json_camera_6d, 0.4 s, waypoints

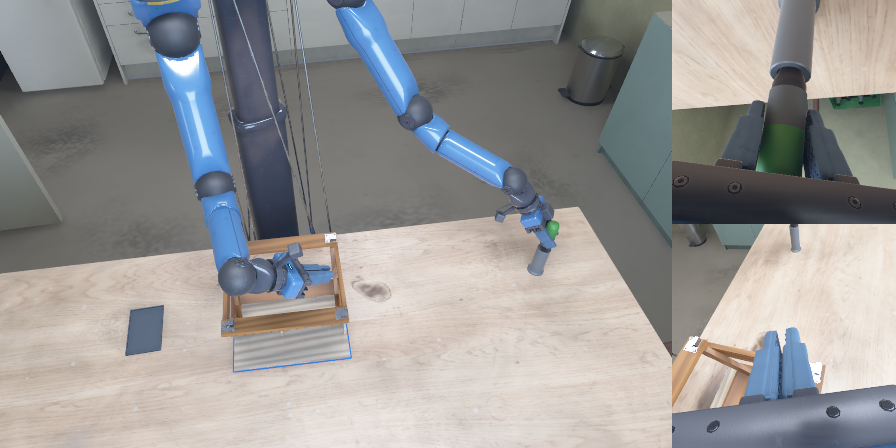R -25 113 1179, 77 3 64, 47 64 -61, 7. L 608 39 1479, 62 69 39, 39 -69 61, 38. Base. Camera 2051, -3 -67 -74
{"right": {"position": [-0.025, 0.113, 1.179], "rotation": [0.430, -0.769, -0.474, 0.475, 0.639, -0.605], "gripper": 0.007}, "left": {"position": [0.608, 0.039, 1.479], "rotation": [-0.684, 0.221, 0.695, 0.391, -0.692, 0.606], "gripper": 0.038}, "base": [0.000, 0.000, 0.000]}

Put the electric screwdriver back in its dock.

{"right": {"position": [-0.025, 0.113, 1.179], "rotation": [0.429, -0.769, -0.474, 0.475, 0.638, -0.606], "gripper": 0.008}, "left": {"position": [0.608, 0.041, 1.481], "rotation": [-0.683, 0.223, 0.696, 0.392, -0.692, 0.606], "gripper": 0.066}, "base": [0.000, 0.000, 0.000]}
